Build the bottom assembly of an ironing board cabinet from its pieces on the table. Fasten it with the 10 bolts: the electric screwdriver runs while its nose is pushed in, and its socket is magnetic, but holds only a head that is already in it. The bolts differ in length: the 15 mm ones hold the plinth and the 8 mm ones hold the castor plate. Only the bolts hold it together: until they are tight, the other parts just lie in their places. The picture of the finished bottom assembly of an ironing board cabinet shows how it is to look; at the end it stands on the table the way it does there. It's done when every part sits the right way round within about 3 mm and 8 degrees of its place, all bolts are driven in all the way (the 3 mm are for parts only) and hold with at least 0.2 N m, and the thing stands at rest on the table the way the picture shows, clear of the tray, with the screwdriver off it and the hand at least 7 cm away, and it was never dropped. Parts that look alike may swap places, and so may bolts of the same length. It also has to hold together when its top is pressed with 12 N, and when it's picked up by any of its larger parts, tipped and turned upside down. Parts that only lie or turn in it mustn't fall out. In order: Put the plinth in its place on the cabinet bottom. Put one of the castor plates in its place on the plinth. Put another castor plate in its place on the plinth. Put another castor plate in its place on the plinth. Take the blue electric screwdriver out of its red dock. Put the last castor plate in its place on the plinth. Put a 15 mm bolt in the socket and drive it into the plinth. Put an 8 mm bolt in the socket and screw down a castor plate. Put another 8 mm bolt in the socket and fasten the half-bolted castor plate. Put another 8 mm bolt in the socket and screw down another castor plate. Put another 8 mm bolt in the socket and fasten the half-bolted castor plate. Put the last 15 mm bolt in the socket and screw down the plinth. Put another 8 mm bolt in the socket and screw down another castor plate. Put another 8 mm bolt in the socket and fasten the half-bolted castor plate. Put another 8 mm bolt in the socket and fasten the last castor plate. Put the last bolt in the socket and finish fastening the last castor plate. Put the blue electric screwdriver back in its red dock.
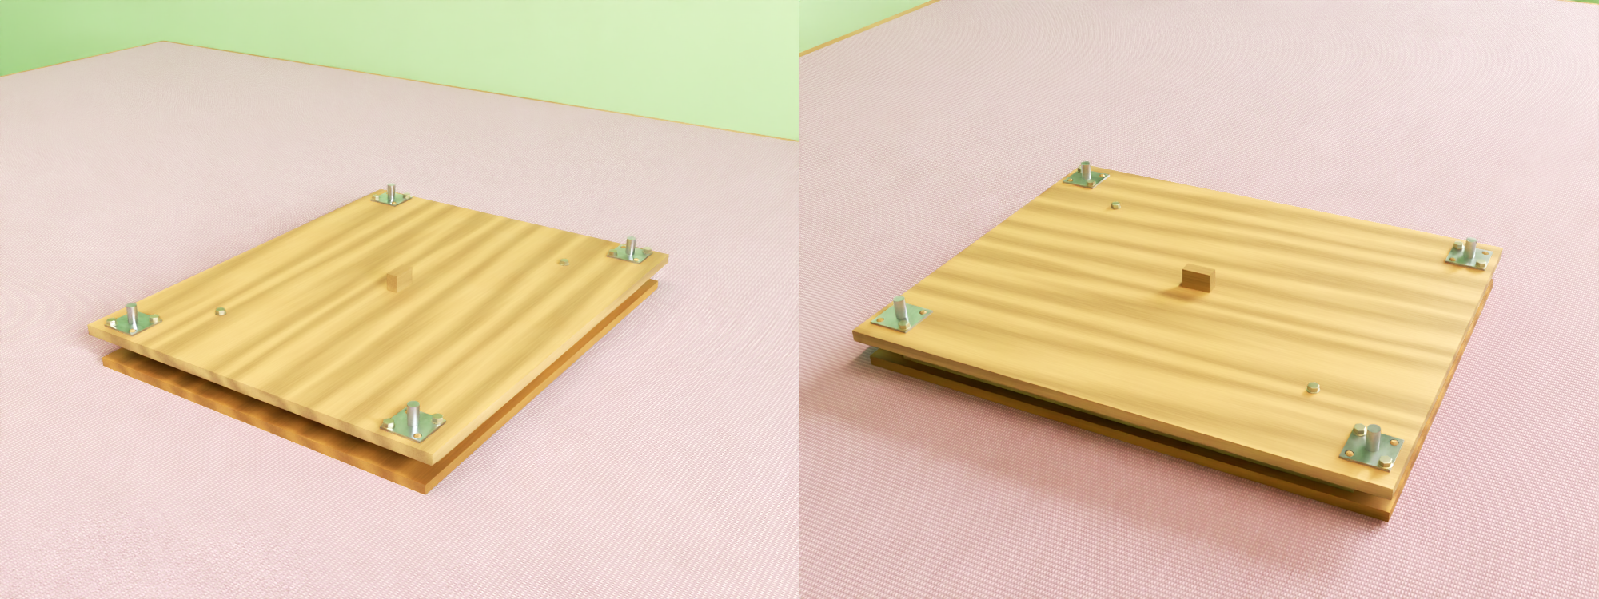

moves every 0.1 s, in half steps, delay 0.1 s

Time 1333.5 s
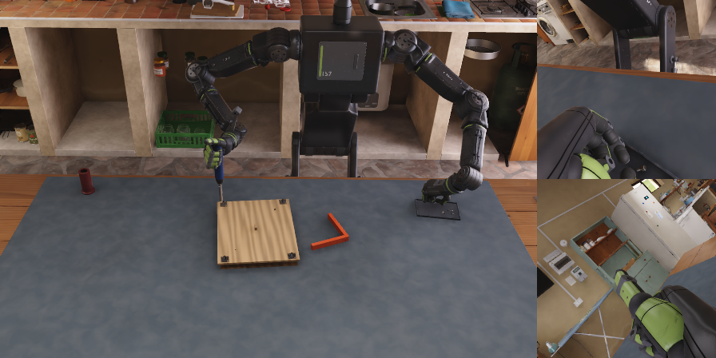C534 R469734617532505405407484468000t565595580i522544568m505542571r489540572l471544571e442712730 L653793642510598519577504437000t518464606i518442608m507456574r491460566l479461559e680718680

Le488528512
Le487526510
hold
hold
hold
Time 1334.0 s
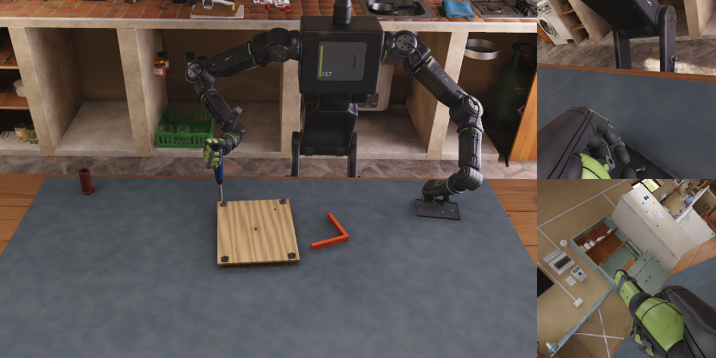C534 R469734617532505405407484468000t565595580i522544568m505542571r489540572l471544571e442712730 L653793642511598519577504437000t518464606i518442608m507456574r491460566l479461559e678723682

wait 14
L501496502
L501492502500498500500
L503490501498492501500
L505490501498486501500
L507490500498478501500
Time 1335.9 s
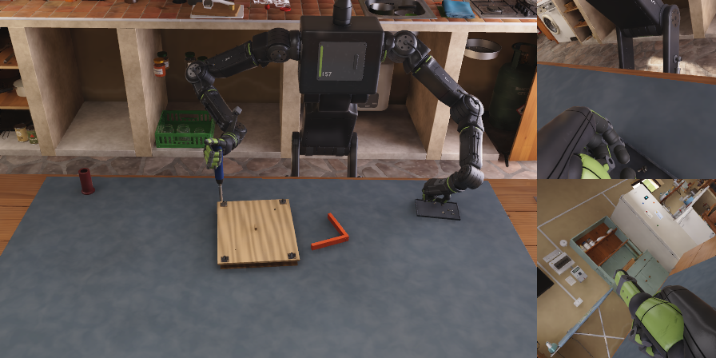C534 R469734617532505405407484468000t565595580i522544568m505542571r489540572l471544571e442712730 L653792642509598519581504441000t518464606i518442608m507456574r491460566l479461559e680722684

L510492496498470501500
L512494497498460501500
L516496495497452502500
L516498495495448503500
L516498495496446500500
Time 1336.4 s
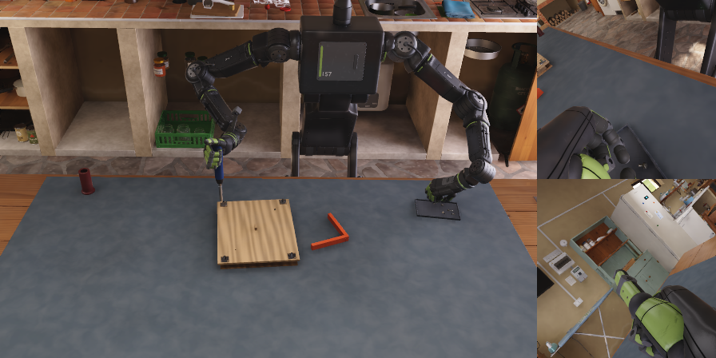C534 R469734617532505405407484468000t565595580i522544568m505542571r489540572l471544571e442712730 L656791641501598518597504476000t518464606i518442608m507456574r491460566l479461559e685721692

L516498495496446500500
L516498495496448500500
L514498496496448500500
L513498494496448500500
L514498496495448499500
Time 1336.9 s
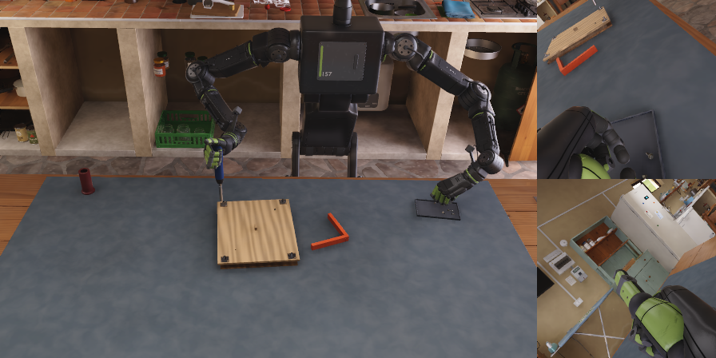C534 R469734617532505405407484468000t565595580i522544568m505542571r489540572l471544571e442712730 L659791639493599513597504525000t518464606i518442608m507456574r491460566l479461559e692717704

L514498496495448499500
L512498497495446499500
L512498497496446498500
L514498496496448498500
L514498496496448498500
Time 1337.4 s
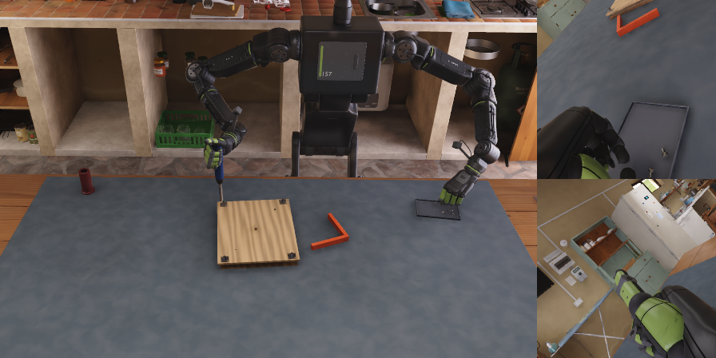C534 R469734617532505405407484468000t565595580i522544568m505542571r489540572l471544571e442712730 L663791637490599505573503568000t518464606i518442608m507456574r491460566l479461559e697709714

L513498494498446497500
L513498494498448497500
L511498495498454497500
L508498498498460497500
L505500497497464499500
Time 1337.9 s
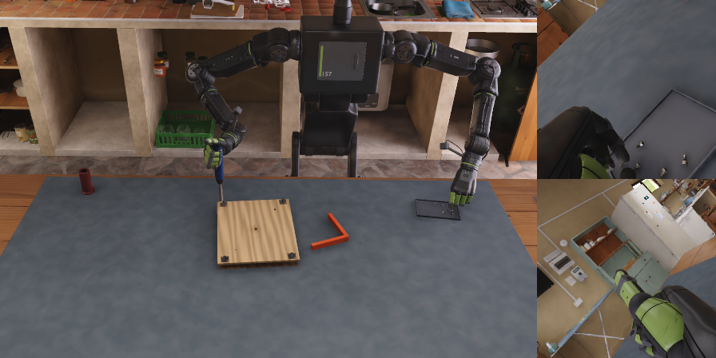C534 R469734617532505405407484468000t565595580i522543568m505542571r489540572l471544571e442712730 L666791635493600500536503593000t518464606i518442608m507456574r491460566l479461559e700700716

L506504499499466498500
L508506498499468498500
L508508498499474498500
L508508498499482498500
L503506498499490498500
